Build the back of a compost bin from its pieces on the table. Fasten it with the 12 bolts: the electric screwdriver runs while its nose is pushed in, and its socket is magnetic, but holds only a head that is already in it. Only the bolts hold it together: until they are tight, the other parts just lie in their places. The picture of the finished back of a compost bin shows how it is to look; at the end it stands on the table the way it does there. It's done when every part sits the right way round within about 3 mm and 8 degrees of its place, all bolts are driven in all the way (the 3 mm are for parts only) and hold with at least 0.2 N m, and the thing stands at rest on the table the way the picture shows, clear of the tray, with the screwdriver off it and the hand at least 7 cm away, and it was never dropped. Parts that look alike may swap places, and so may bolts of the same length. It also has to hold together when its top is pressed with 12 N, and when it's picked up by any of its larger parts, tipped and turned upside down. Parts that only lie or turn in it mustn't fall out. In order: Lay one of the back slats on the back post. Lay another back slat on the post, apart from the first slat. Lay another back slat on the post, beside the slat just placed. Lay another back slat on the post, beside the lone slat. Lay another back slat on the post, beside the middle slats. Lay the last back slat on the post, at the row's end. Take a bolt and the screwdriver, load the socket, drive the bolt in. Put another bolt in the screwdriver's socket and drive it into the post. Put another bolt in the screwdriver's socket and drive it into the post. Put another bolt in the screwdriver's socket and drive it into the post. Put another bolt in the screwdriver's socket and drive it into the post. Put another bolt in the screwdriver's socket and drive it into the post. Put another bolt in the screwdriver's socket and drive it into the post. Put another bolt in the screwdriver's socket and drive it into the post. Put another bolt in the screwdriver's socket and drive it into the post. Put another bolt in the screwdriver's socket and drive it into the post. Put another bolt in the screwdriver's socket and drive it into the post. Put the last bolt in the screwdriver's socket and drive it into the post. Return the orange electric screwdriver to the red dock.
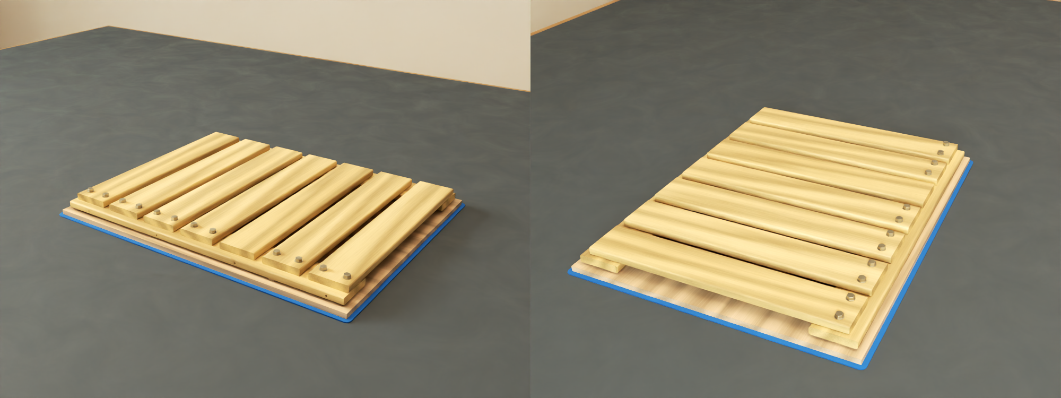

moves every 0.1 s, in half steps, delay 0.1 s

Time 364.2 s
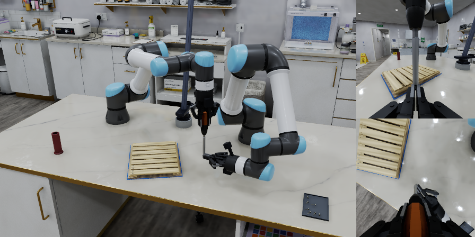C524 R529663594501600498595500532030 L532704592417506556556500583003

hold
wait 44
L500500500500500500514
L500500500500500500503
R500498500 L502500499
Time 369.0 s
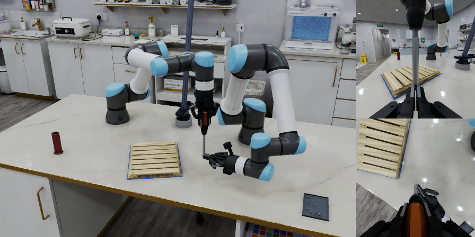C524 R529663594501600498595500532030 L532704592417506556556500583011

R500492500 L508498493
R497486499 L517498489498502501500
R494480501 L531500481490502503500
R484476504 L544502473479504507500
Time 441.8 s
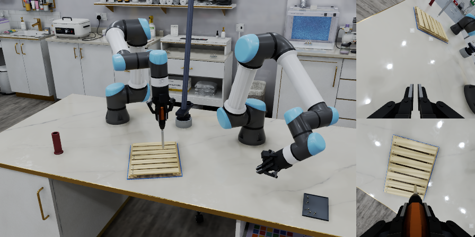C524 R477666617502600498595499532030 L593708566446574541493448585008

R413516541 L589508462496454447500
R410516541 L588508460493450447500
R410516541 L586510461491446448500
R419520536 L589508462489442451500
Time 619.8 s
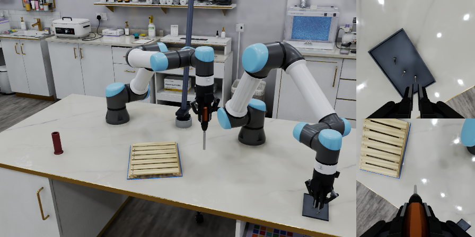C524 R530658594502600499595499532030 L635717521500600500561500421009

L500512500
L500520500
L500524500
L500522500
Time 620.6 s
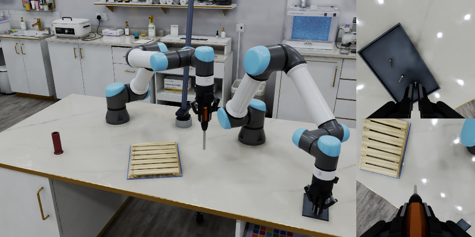C524 R530658594502600499595499532030 L635724521500600500561500420009

L500502500
L498502501
L498504501
hold
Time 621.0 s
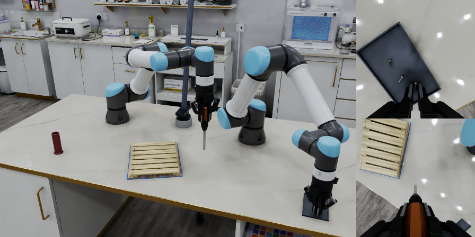C524 R530658594502600499595499532030 L635724521500600499561500420009

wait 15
L498502501
L497502504
L496502505
L500502504
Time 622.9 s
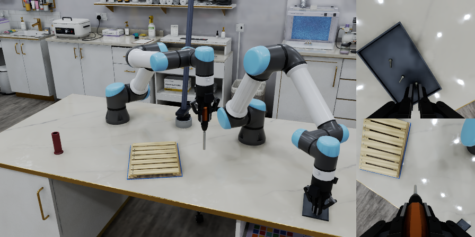C524 R530658594502600499595499532030 L634724521500600499561500420009

L502502503
L505502504
hold
hold
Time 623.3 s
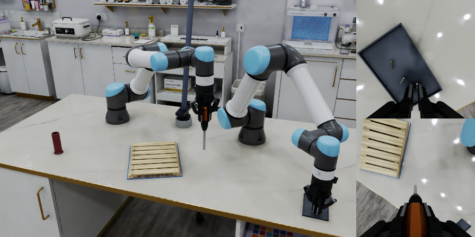C524 R530658594502600499595499532030 L635724522500600499561500420009

L501504502
hold
L501504502500500500495
hold
L502504499500500500494
hold
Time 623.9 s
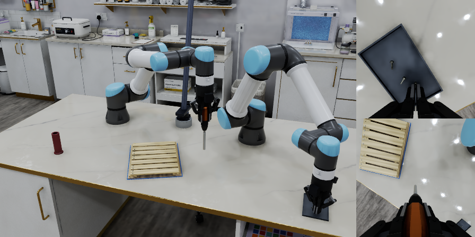C524 R530658594502600499595499532030 L635724522500600499561500420003

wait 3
L500504500
hold
L500500500
L500492500
L500478500
L497462502501498502500
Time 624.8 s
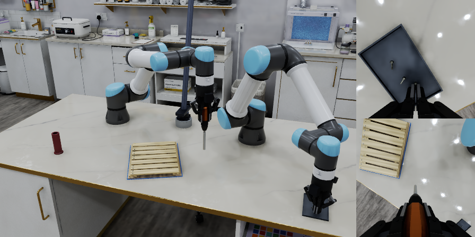C524 R530658594502600499595499532030 L635723522500600500561500420003

L485456510506494506500
L470458521511488512500
L449468533519482517500
L431478545524476523500
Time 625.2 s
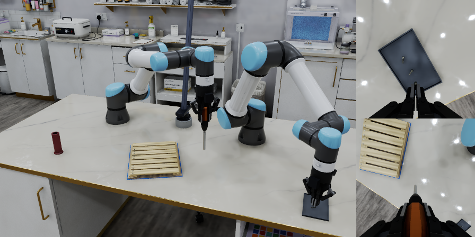C524 R530658594501600499595499532030 L630714525494600505566508425003

L418486555531472526500
L412490560536468528500
L411490563540466526500
L413488562543466524500
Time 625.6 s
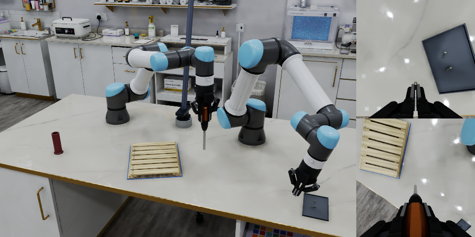C524 R530658594501600499595499532030 L612711537473593523576535446003

L412488560546466520500
L414490559546466518500
L412490560550466516500
L412490560552466515500
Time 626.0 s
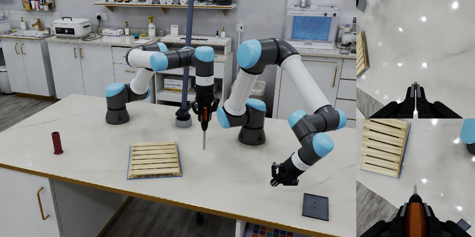C524 R530658594501600499595499532030 L594709550453578542579558482003

L411492563554468511500
L413494562557468507500
L415494561557470505500
L412494560558470502500
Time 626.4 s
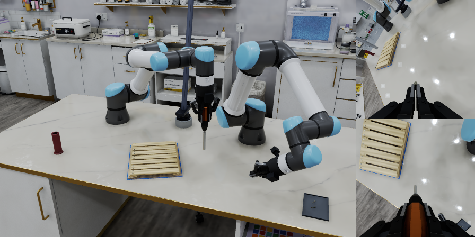C524 R530658594501600499595499532030 L574707564437554555575561525003

L415492556559472499500
L411492558563474497500
L413492557564476496500
L416494556561478494500
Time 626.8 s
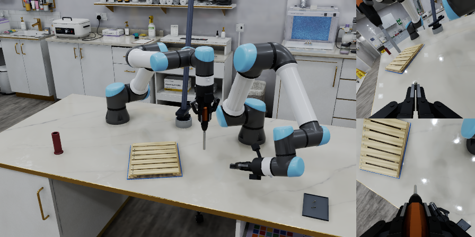C524 R530658594501600499595499532030 L555705576426529560567540563003

L419494556558480493500
L424494553552482494500
L437496544538488495500
L450500534523492496500
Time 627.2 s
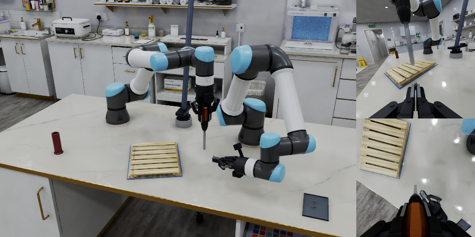C524 R530658594501600499595499532030 L538704588419509558558507581003

L464500522512496498500
L481500511
hold
hold
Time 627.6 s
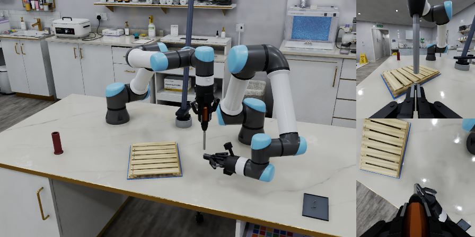C524 R530658594501600499595499532030 L532704592418505557557500582003

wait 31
R500500500
R500504500
R499510498
R499516498
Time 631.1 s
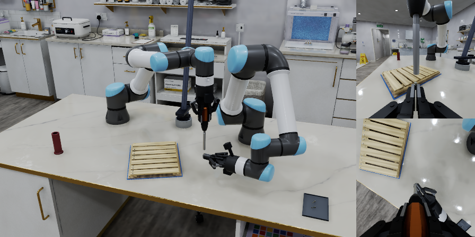C524 R530658594501600499595499532030 L532704592418505556556500583003

R499516498
R500514500
R500510500
R499510503
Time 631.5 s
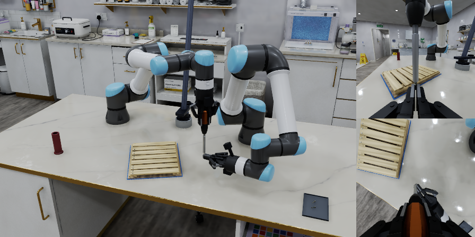C524 R530662593502600499595499532030 L532704592418505556556500583003

R499510503
R501514502
R500514500 L500496500
R500512500
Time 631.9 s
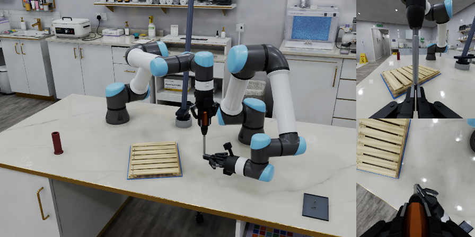C524 R530663593502600498595499532030 L532704592418506556557500582003

R500510500
R500504500
R500500500
R500500500
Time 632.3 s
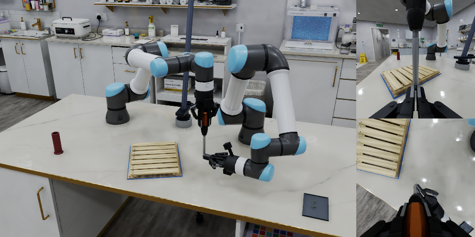C524 R530663593502600498595499532030 L532704592418506557557500582003

R500500500
hold
hold
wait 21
L500500500500500500514
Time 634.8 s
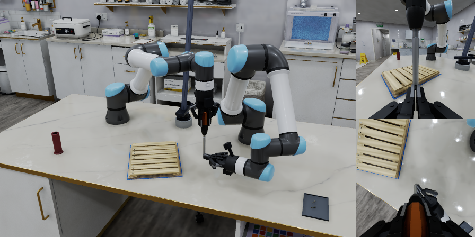C524 R530663593502600499595499532030 L532704592418505556557500583002

L500500500500500500503
R500496500 L503500498
R499488498 L510500494
R496482500 L524500486494500501500
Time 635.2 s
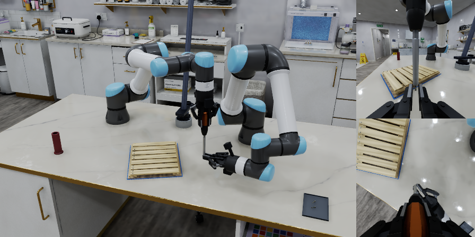C524 R530663593502600499595499532030 L533704592418505556556500583009

R491476505 L542500477486504503500
R477478517 L558500465472508504500
R458486528 L573502459456512506500
R439496538 L585504455441518510500
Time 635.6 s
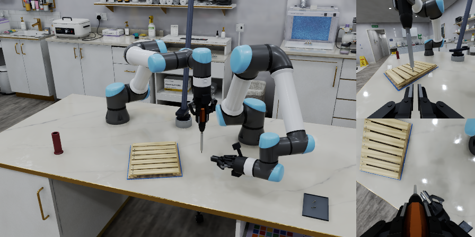C524 R524659597502600499595499532030 L545704585420515558560519578008

R424504549 L590508452434522509500
R414510555 L597510448430526507500
R414512555 L599510447429528505500
R415512554 L597512448433530503500
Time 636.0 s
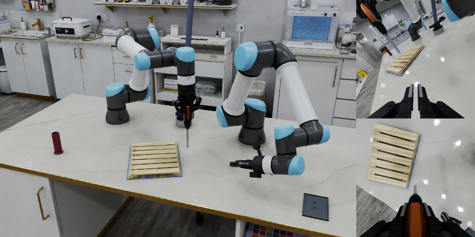C524 R507661608502600498595498532030 L566706574429540558569555546008

R414512555 L596510447433532498500
R412512556 L598510446435534495500
R412512556 L599512447438536491500
R412512556 L597512448441536489500
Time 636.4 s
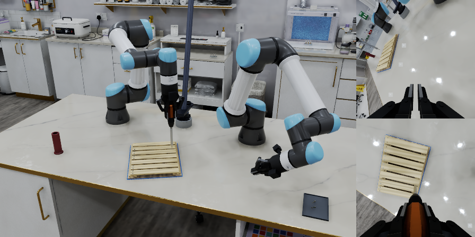C524 R487665620502600498595499532030 L587708563443567547576565499008

R412512556 L596506447444538485500
R414514555 L594504448446538482500
R413516557 L597506448449538478500
R413516557 L597506448451538474500
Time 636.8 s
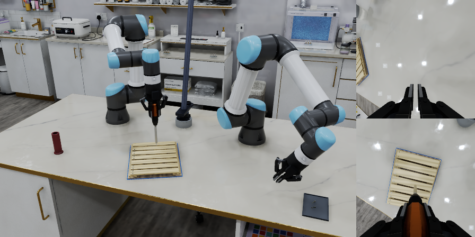C524 R468668632502600498595498532030 L609709551463588529576547454008

R414512555 L596506447456538470500
R417512553 L595508449460538469500
R423516552 L587512454466534468500
R439520543 L573518462473526472500
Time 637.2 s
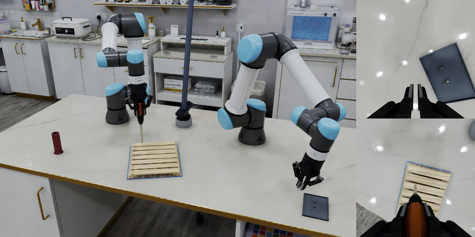C524 R450672644502600498595499532030 L629711541488599509565515426008

R456522529 L552524471481520478500
R476520514 L530524484488512486500
R489516504 L510522494
R497510499 L502516499
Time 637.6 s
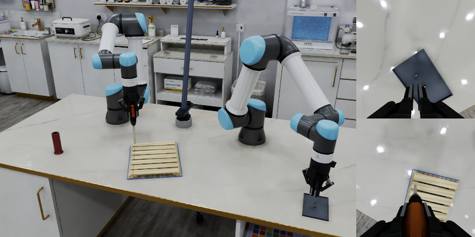C524 R443677648502600499595499532030 L637716537499600500558501419008

hold
hold
R500498500
hold
hold
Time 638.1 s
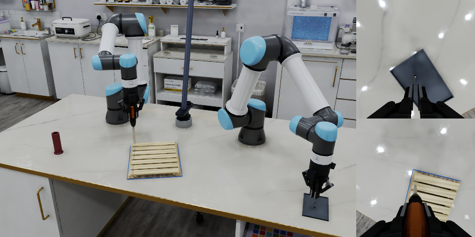C524 R443677648501600499595499532030 L637717537499600500558500419008

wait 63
R500500500 L498506501499502498500
R499504503 L498512501499506498500
R497506504 L499520503500508500500
R497508504 L499524503500508500500
R499508503 L499522503500506500500
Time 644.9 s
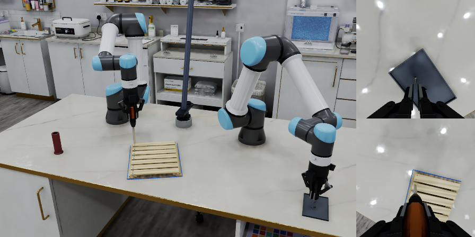C524 R443679648501600499595499532030 L636720537500600500555500416008

R500508500 L500514500
R500508500 L500510500
R500506500 L500508500
R500506500 L500506500
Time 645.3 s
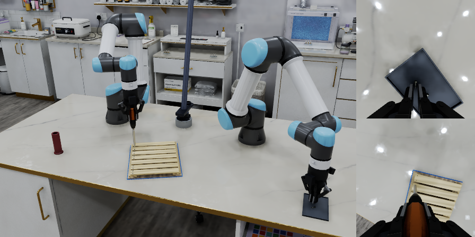C524 R443681649501600499595499532030 L636723537500600500553500415008

R500508500 L500506500
R500506500
R500502500
R500500500
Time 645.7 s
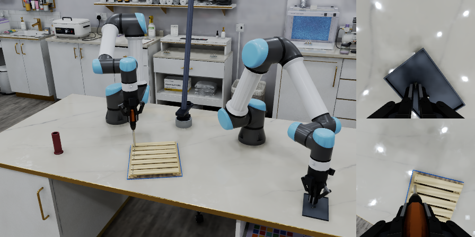C524 R443683649501600498595499532030 L636724537500600500553500415008

hold
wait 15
R500500500 L499502498
R500502500 L497502499
R500506500 L496502497
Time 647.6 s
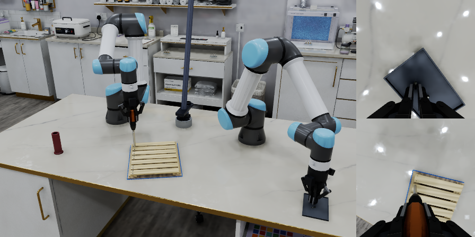C524 R443683649501600498595499532030 L636724537500600500553500415008

R500510500 L496502500
R500512500 L497502504
R501512502 L500502504
R501512502 L503502505
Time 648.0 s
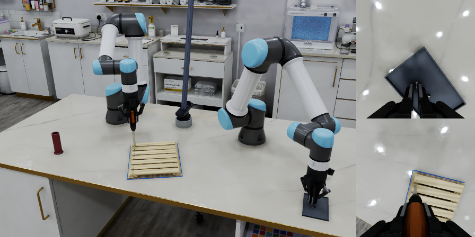C524 R443684648501600499595499532030 L636724537500600499553500415008

L505502504
L504502503
L504502503
L503504501
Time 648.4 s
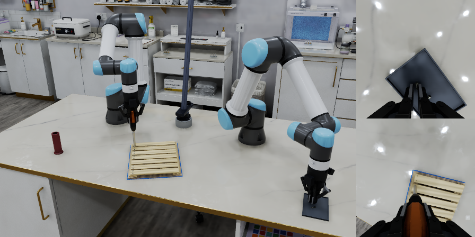C524 R443684648501600499595499532030 L636724538500600499553500415008

hold
R499510503 L502504499500500500495
hold
R498510501
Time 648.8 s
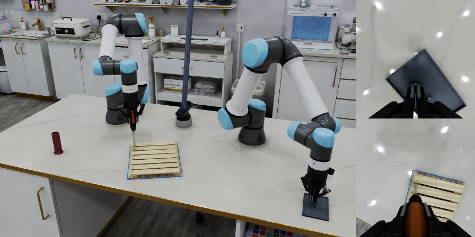C524 R443684649501600498595499532030 L636724538499600500553500415002

hold
hold
hold
hold
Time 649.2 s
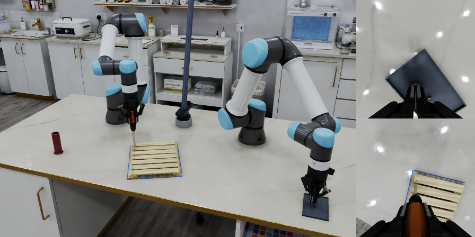C524 R443684648502600499595499532030 L636724538499600500553500415002

hold
L500502500
L500500500
L503492501
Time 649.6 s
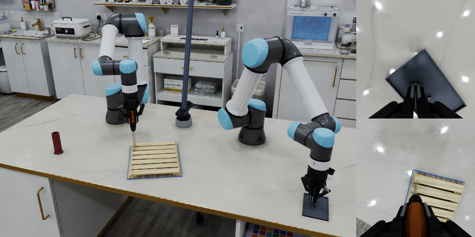C524 R443684648502600499595499532030 L636724538500600500553500415002

L501478502
L497464502501498502500
L483456507506494506500
L466458517511488512500
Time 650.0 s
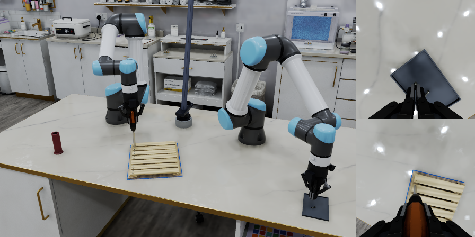C524 R443684648502600499595499532030 L635717539497600501555502417002

L443466529519478522500
L424476540528470526500
L410484548534466529500
L404488549540462531500
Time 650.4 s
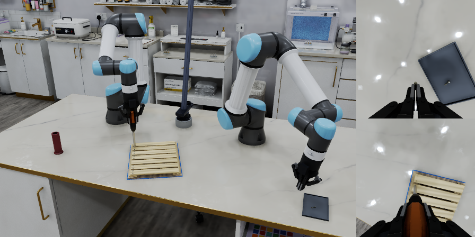C524 R443685648502600499595499532030 L620711547479596517568527432002

L402492550545460528500
R500510500 L402492550548460524500
L405492551550462520500
L403490552554462518500
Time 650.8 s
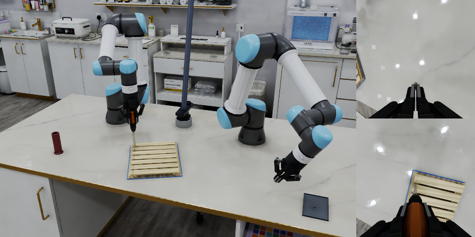C524 R443685648501600499595499532030 L598709558456582537576556468002

R499510503 L403490552559462515500
L403490552561462512500
L403490552564464508500
L406492550564466504500
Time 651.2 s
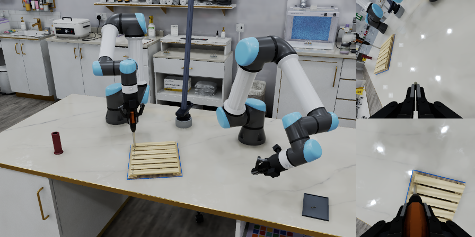C524 R443685648502600498595499532030 L577707569437557553574565517002

L403494552567468502500
L404492549568470499500
L401490548571472495500
L403488547570476493500
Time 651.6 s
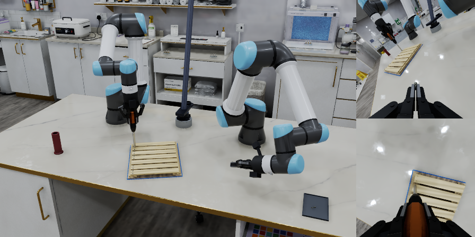C524 R443685648502600498595499532030 L556705580425530560566543561002

L406490545569478492500
L419492543561480491500
R500510500 L432494538546486493500
L445498533532492496500
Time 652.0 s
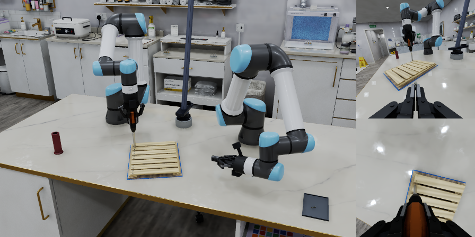C524 R443685648502600499595499532030 L538703589419509558558507581002

L462500523
L480502513504496500500
hold
hold
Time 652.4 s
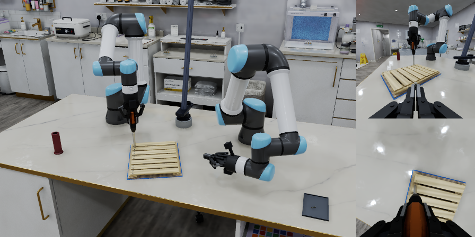C524 R443685648501600499595499532030 L532703592417505556556500583002

R499510503 L500500500
hold
hold
R501510502
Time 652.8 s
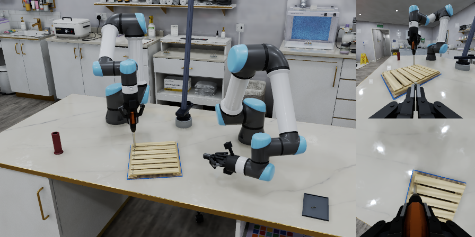C524 R443685648502600498594499533030 L532703592417505556556500583002

hold
hold
R499512503
hold
hold
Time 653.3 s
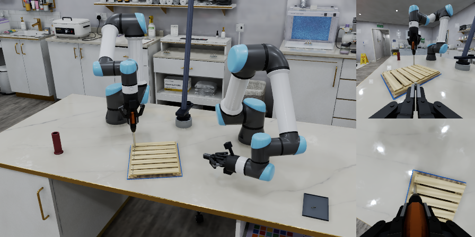C524 R443685648501600498595499532030 L532703592417505556556500583002

hold
hold
hold
hold
